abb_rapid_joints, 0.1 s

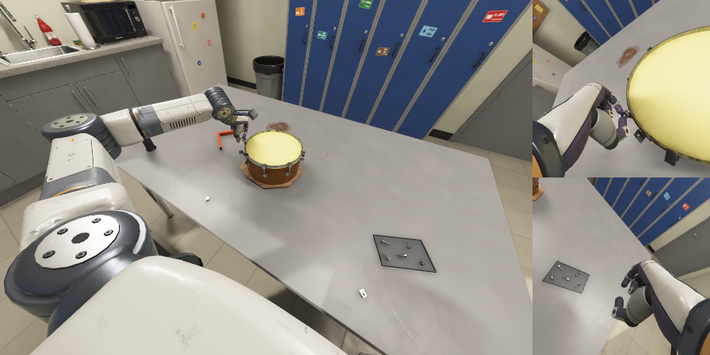R joints 92 83 -72 122 85 -74 25, 471 -338 264, 1 -1 -100, 97 26 1, 11, tips 17 29 107, 17 66 108, 7 43 74, -10 40 66, -21 39 60. L joints 75 75 -78 98 60 -61 46, 582 453 122, 0 0 -100, -96 -27 0, 1, tips 18 -33 107, 19 -56 108, 6 -44 68, -10 -41 61, -21 -40 55. Torso joints 610. Base. Head 32 48. Camera 117 42 560, 57 36 -74, 54 -84 0
T_ROB_R: MoveAbsJ [92.5,83.3,-71.6,122.1,85.1,-73.9,25.3], vmax, fine, tool0;
T_ROB_R: g_MoveTo 10.8;
T_ROB_R: Set_thumb [17.3,28.6,106.5];
T_ROB_R: Set_index [17.4,65.7,108.1];
T_ROB_R: Set_middle [6.5,43.0,73.8];
T_ROB_R: Set_ring [-9.7,40.0,65.8];
T_ROB_R: Set_little [-21.0,39.0,59.5];
T_ROB_L: MoveAbsJ [75.5,74.7,-78.0,98.4,60.4,-60.8,45.9], vmax, fine, tool0;
T_ROB_L: g_MoveTo 1.3;
T_ROB_L: Set_thumb [17.6,-33.5,106.9];
T_ROB_L: Set_index [18.5,-55.6,108.5];
T_ROB_L: Set_middle [6.4,-44.0,67.7];
T_ROB_L: Set_ring [-9.9,-41.2,61.0];
T_ROB_L: Set_little [-21.4,-40.3,55.4];
Set_torso [609.6];
Set_base [0.0,0.0,0.0];
Set_head [32.4,47.6];

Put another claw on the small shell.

T_ROB_R: g_MoveTo 10.9;
T_ROB_R: Set_thumb [17.3,28.3,106.4];
T_ROB_R: Set_index [17.5,65.3,108.1];
T_ROB_R: Set_middle [6.5,43.2,73.6];
T_ROB_R: Set_ring [-9.8,40.2,65.4];
T_ROB_R: Set_little [-20.8,39.0,59.5];
T_ROB_L: MoveAbsJ [75.5,74.7,-78.0,98.3,60.7,-60.6,45.3], vmax, fine, tool0;
T_ROB_L: g_MoveTo 0.0;
T_ROB_L: Set_thumb [17.5,-35.5,105.9];
T_ROB_L: Set_index [19.0,-52.5,107.0];
T_ROB_L: Set_ring [-10.1,-41.0,61.5];
T_ROB_L: Set_little [-21.1,-39.8,55.5];
Set_base [0.0,0.2,0.0];
